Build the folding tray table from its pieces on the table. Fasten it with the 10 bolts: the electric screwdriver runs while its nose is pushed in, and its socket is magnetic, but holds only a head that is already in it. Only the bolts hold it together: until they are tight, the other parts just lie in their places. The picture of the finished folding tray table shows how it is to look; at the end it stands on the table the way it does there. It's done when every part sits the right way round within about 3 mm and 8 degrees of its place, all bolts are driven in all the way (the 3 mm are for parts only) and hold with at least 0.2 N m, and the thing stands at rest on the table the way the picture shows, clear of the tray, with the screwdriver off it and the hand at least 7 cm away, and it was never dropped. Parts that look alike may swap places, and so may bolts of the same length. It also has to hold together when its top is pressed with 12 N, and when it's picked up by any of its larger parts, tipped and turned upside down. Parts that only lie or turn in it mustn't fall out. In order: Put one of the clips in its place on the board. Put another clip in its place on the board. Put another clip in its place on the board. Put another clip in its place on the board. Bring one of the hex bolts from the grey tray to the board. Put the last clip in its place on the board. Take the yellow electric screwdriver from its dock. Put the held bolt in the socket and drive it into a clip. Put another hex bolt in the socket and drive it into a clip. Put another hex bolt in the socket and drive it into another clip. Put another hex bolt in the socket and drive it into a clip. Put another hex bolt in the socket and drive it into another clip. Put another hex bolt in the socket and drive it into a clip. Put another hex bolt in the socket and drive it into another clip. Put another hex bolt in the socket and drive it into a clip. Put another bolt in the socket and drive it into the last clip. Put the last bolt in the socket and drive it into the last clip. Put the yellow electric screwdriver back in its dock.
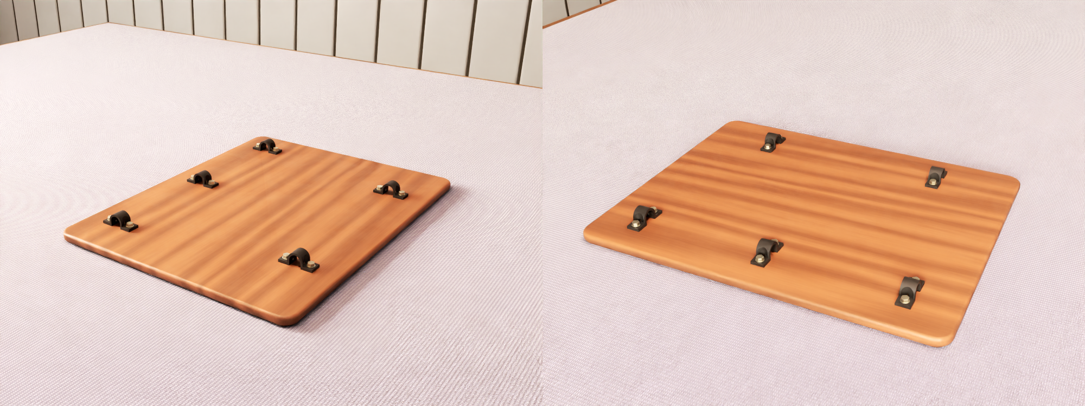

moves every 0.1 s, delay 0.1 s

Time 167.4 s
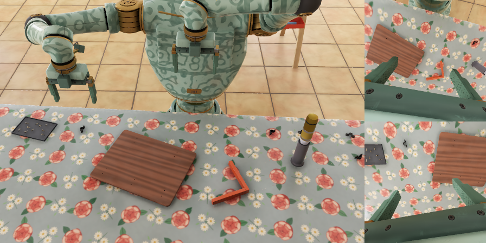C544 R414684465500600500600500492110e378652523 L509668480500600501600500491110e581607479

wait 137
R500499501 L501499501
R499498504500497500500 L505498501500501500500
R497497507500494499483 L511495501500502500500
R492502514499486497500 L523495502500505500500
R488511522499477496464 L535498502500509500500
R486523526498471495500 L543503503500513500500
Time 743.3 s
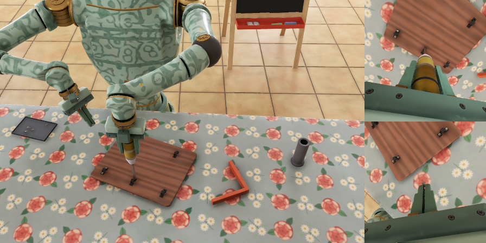C544 R419729481543586475432513427001e327673517 L457710434499600499600501491037e517645475

R546514482488487497500
R540521484493493498500
R530525488496497499500
R517526494
R507523498 L500501501
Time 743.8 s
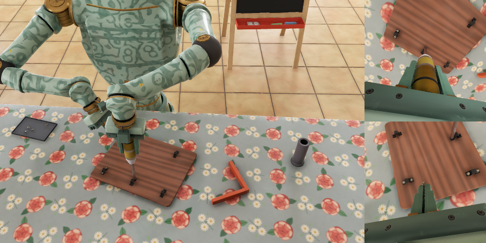C544 R441737472552580470450500413001e343685505 L457710434499600499600501491037e517645475

R501518500 L500500501
R500512500
R500508500
R500505500
hold
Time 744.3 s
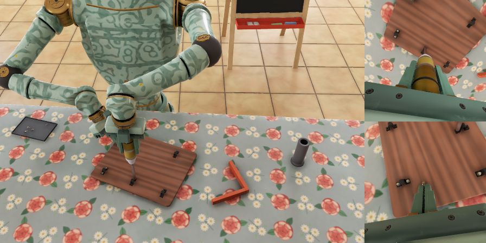C544 R443746471553579469450500413001e345690506 L457710434499600499600501491037e517645475

R499503501
hold
hold
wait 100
L500500500
L500499500
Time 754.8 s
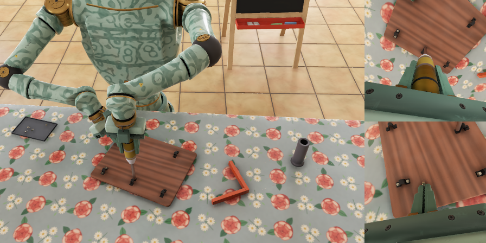C544 R443746471553579469450500413001e345690507 L457710434499600499600501491037e517645475

L500496501
L500493501
L501488501501500500500
L502484503501500501500
L504485506503500505500
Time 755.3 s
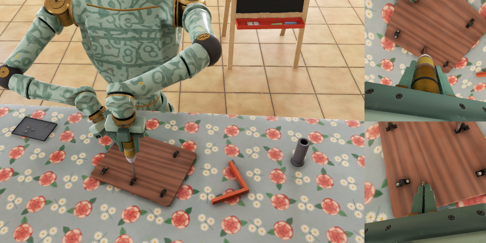C544 R443746471553579469450500413001e345690507 L458708434499600500600501491037e517644475

L508488512506500511500
L512493518509500516500
L514499523511500521500
L515503525513500523500e547522515
L516505526514500524500
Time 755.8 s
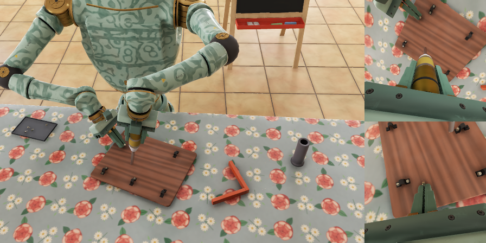C544 R443746471553579469450500413001e345690507 L461703440481598510598519492037e533647478

L514507525513500522500
L512510524510500518500
L508512521507500514500
L502513517505500508500
L497513512
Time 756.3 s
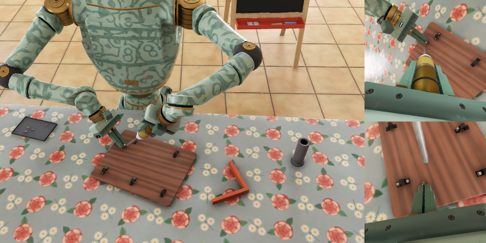C544 R443746471553579469450500413001e345690507 L469709454445578530582557501037e552660487

L494510507501500501500
L495507505
L497503502
R499502500 L499501501
hold
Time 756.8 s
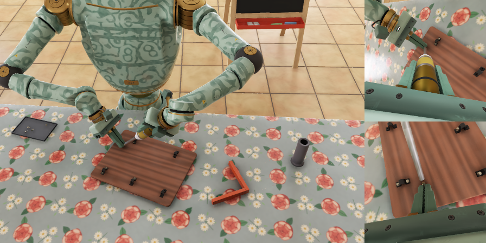C544 R443746471553579469450500413001e345690507 L467714458443576532580560503037e552664488

hold
hold
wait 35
L499499501
L498500501
L498501501
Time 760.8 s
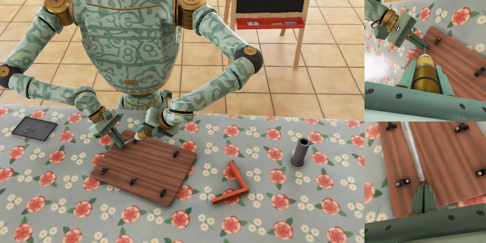C544 R443746471553579469450500413001e345690507 L467714458443576532580560503037e552664488

L499501501
hold
L500499501
L500499501
hold
L500500500
hold
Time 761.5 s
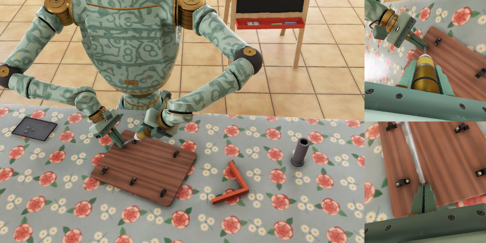C544 R443746471553579469450500413001e345690507 L466715458443576532580560503037e552664488

L499500501
hold
L498500501
L498501502
L498502502
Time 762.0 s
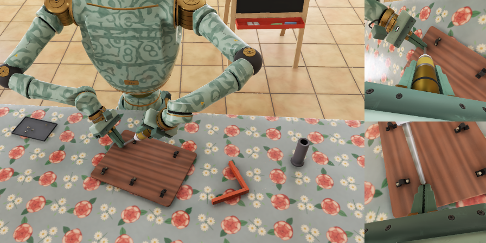C544 R443746471553579469450500413001e345690507 L466716458443576532580560503037e552665488

L497502502
hold
hold
L498502502
hold
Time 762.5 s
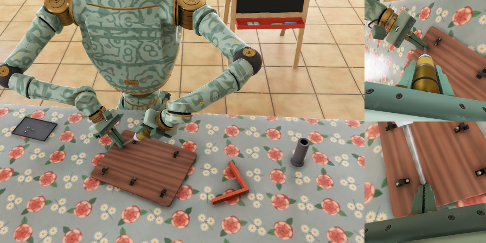C544 R443746471553579469450500413001e345690507 L465716458443576532580560503037e551665488

L498502502
L497502502
L497503503
L497503503
hold
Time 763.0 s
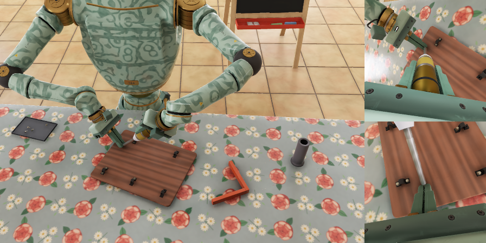C544 R443746471553579469450500413001e345690507 L465717459443576531580560503037e551665488

L499500501
hold
L499499501
L499499501
hold
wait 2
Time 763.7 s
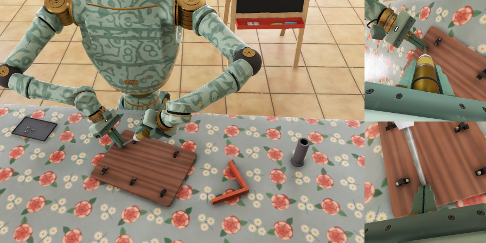C544 R443746471553579469450500413001e345690507 L465716459443576531580559503037e551665488

hold
hold
hold
L500499501
hold
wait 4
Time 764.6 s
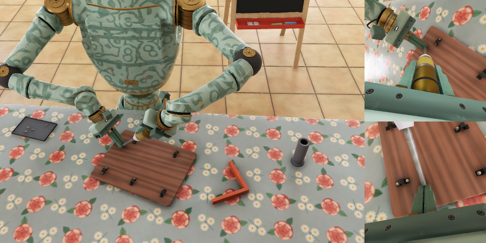C544 R443746471553579469450500413001e345690507 L465716459443576531580559503037e551665488

hold
hold
hold
hold
hold
hold
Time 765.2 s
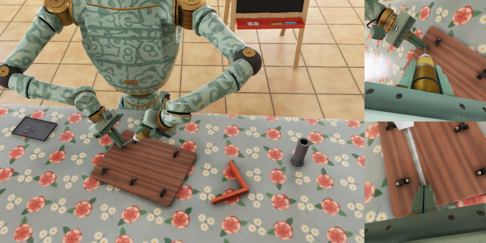C544 R443746471553579469450500413001e345690507 L465716459443576531580559503037e551665488

hold
hold
hold
hold
hold
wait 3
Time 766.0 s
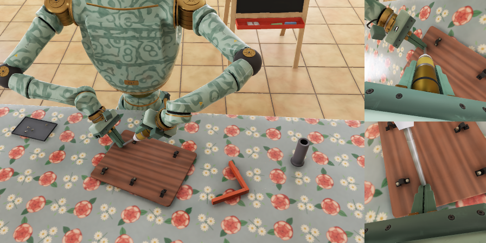C544 R443746471553579469450500413001e345690507 L465716459443576531580559503037e551665488

hold
hold
hold
hold
hold
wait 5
